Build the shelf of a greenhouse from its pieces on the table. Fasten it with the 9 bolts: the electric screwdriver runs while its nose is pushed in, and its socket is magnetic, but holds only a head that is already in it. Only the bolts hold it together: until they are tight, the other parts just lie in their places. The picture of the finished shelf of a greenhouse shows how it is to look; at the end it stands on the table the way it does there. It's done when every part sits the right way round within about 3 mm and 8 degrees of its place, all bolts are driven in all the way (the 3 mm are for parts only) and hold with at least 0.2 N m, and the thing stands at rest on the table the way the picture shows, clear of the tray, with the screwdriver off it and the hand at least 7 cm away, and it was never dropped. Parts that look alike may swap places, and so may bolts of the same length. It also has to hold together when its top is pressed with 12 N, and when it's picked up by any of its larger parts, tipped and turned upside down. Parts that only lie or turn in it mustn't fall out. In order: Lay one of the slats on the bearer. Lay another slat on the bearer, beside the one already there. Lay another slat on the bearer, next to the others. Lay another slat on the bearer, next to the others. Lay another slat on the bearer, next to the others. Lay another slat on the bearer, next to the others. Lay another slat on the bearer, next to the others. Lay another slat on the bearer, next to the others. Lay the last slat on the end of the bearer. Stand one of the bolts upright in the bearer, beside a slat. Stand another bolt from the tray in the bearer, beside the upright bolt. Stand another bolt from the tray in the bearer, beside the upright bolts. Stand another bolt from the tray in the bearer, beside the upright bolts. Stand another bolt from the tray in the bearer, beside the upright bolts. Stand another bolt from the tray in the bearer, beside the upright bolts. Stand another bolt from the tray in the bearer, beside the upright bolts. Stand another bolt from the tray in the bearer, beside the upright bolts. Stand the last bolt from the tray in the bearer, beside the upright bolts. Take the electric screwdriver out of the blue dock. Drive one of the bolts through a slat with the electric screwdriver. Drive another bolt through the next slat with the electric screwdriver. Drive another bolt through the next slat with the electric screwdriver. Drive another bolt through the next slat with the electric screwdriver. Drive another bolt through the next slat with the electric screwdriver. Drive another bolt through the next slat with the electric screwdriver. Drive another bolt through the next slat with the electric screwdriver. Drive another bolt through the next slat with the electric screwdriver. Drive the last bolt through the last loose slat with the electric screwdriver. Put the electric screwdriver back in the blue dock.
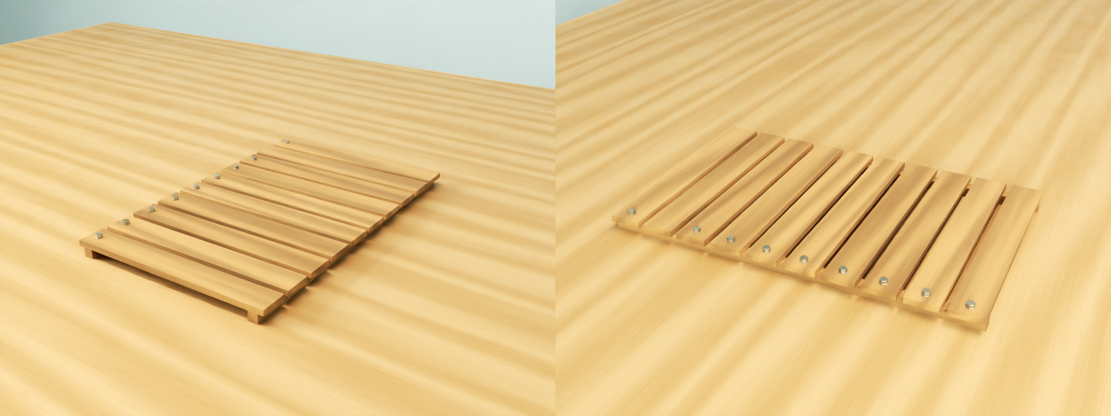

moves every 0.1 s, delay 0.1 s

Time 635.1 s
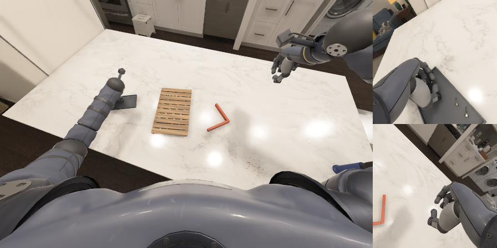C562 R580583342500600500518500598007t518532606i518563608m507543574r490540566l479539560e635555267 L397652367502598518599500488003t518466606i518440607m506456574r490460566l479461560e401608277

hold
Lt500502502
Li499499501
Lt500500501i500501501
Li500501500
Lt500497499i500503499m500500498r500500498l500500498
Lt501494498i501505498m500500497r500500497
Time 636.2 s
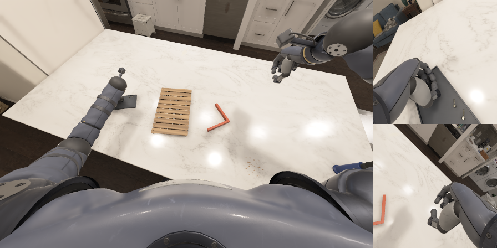C562 R580583342500600500518500598007t518532606i518563608m506543574r490540566l479539560e635555266 L398653367501598518600500494000t518460604i519445605m507456570r490460563l480461557e403608278

Lt500498500i500502500m500500497r500500497l500500498
Lt500497500i501503500m500500497r500499497l500500498
Lt500497499m500500497l500500498
Lm500500497r500499498l500499498
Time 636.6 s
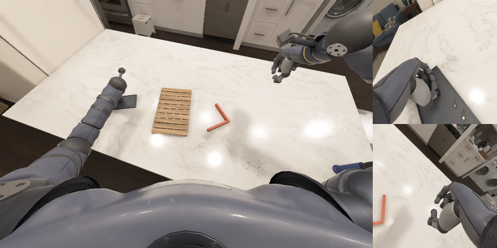C562 R580583342500600500518500598007t518532606i518563608m506543574r490540566l479539560e635555266 L398652367501598518600500494000t519459604i519446606m507456566r490460559l479461554e403608278

Lt500496499i500504499m500499498r500499498
hold
L500501500t500496498m500499499r500499499l500499499
L500500500t500495498r499499499
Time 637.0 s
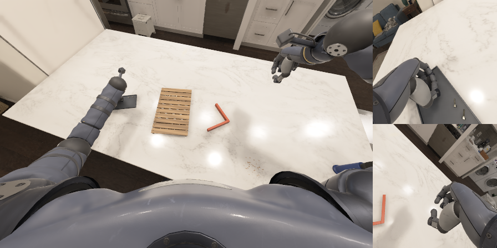C562 R580583342500600500518500598007t518532606i518563608m506543574r490540566l479539560e635555267 L398652367501598518600500494000t518459605i519446607m507456563r490458557l479460552e403608278

L499497500i501505498
L499493500r500499499l500499500
L499489500
L500487500
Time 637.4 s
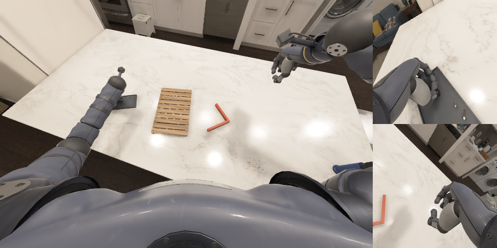C562 R580583342500600500518500598007t518532606i518563608m506543574r490540566l479539560e635555266 L398651367501599517600500494000t518459605i519446607m507455563r490458556l478459551e403608278

L500490500
L499495500
hold
hold
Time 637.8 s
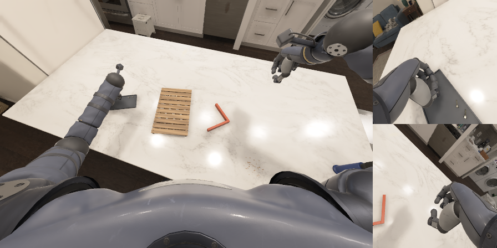C562 R580583342500600500518500598007t518532606i518563608m506543574r490540566l479539560e635555266 L398647367501599517600500493000t518459606i519446607m507455563r490457556l478458551e402607279

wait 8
Lt501495497
hold
hold
hold
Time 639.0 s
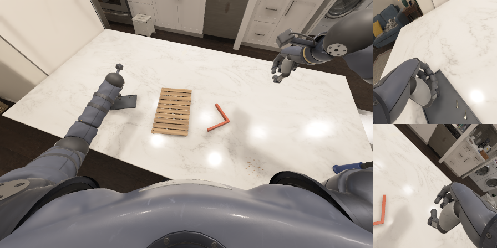C562 R580583342500600500518500598007t518532606i518563608m507543574r490540566l479539560e635555266 L398647367501598517600500493000t518459606i519446607m507455563r490457556l478458551e402607279

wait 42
L500497500
L501493501
L504490501499502500500
L509488501498505500500
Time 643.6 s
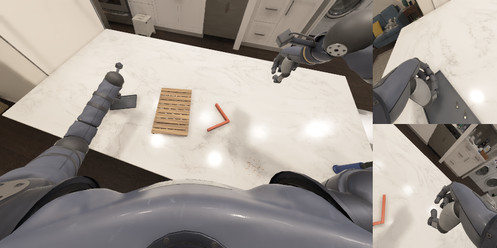C562 R580583342500600500518500598007t518532606i518563608m506543574r490540566l479539560e635555266 L398645367501599517600500492000t518459606i519446607m507455563r490457556l478458551e402607279

L517488502496509500500
L527490503494513501500
L538494503492518502500
L545497504491522503500e510497513
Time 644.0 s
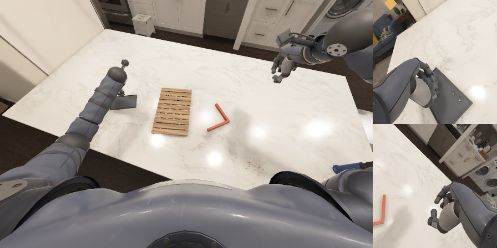C562 R580583342500600500518500598007t518532606i518563608m506543574r490540566l479539560e636555266 L407641368502599510598500478000t518459606i519446607m507455563r490457556l478458551e403606281

L546500504491522503500
L544500504491521504500
L545500504491522505500
L546499505492523505500
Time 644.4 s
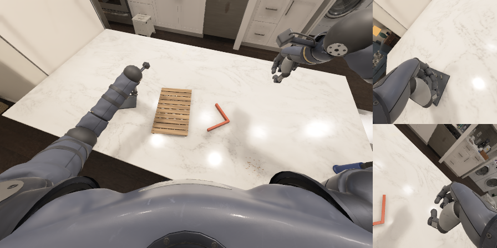C562 R580583342500600500518500598007t518532606i518563608m506543574r490540566l479539560e635555266 L426640369497600496585500448000t518459606i519446607m507455563r490457556l478458551e408605287

L547499504493523506500t502495497e517495516
L548500503493523507500
L546500503494523507500
L545500503494522507500t501495497
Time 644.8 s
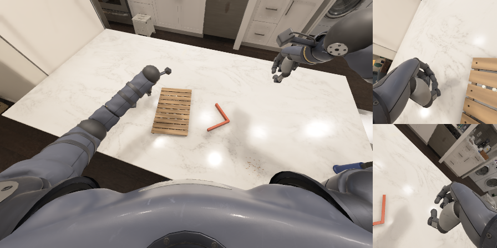C562 R580583342500600500518500598007t518532606i518563608m506543574r490540566l479539560e635555266 L445640371485598488563500422000t519459606i519447607m507455563r490457556l478458551e416603294

L545500503495522508500
L546499503496522508500
L545500502497522509500
L544500502497521509500e523492511
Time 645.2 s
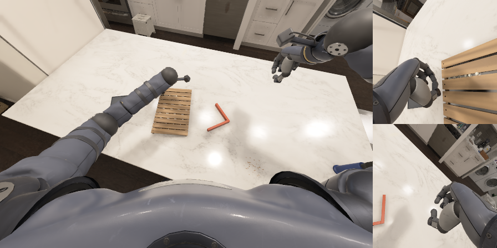C562 R580583342500600500518500598007t518532606i518563608m507543574r490540566l479539560e635555266 L466640372467594489531500405000t519459606i519447607m507455563r490457556l478458551e429601300

L544502502498521509500
L544503502499521508500
L538506501500519507500
L530509500500515506500
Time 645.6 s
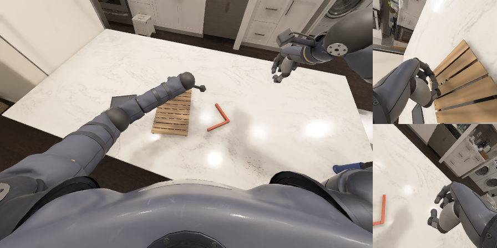C562 R580583342500600500518500598007t518532606i518563608m506543574r490540566l479539560e635555266 L482641373455589498504500400000t519459606i519447607m507455563r490457556l478458551e437599303

L519511499500509504500
L509511499500505502500
L503510500t500495497
L500507500
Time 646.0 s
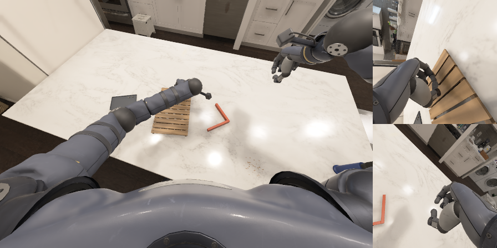C562 R580583342500600500518500598007t518532606i518563608m506543574r490540566l479539560e635555266 L489645373450586504492499400000t519459606i519447607m507455563r490457556l478458551e443599304

L500503500
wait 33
L500500499
L501501499i501505497
L500503499
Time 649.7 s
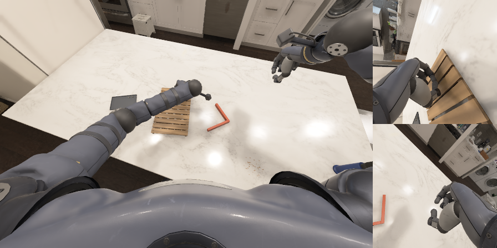C562 R580583342500600500518500598007t518532606i518563608m507543574r490540566l479539560e635555266 L489646374450587504492500400000t519459606i519447607m507455563r490457556l478458551e443599303

L500504500
L500504500
Lt499495497
L500501500
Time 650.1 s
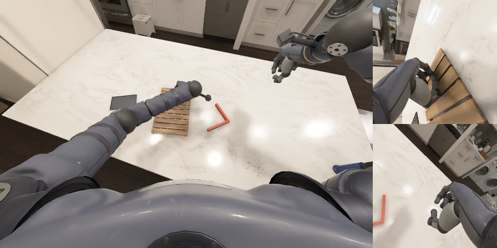C562 R580583342500600500518500598007t518532606i518563608m506543574r490540566l479539560e635555266 L489648373450587504492500400000t519459606i520447607m507455563r490457556l478458551e444600303

hold
hold
hold
hold
